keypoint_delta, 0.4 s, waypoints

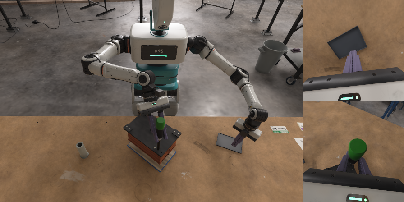R 53 688 441, 25 75 -61, -93 0 -38, 30. L 500 953 575, -13 99 -2, 75 8 -66, 2. Base. Camera 1767, 1 72 69, 100 -2 0

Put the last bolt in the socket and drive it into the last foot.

R500505499473500491527500513 L475487514448490498469490502 B500500500
